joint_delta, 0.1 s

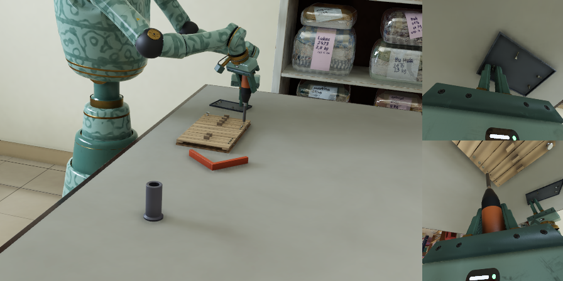R joints 53 16 -57 77 77 -82 9, 550 -21 157, 23 40 -89, -87 49 -1, 37. L joints 32 20 -31 70 63 -105 148, 486 250 17, 0 0 -100, -100 -9 0, 11. Torso joints 399. Base. Camera 902 -1881 643, -23 91 -34, 96 27 6

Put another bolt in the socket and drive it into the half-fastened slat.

R500501500502501499501463 L500502501496499506493500
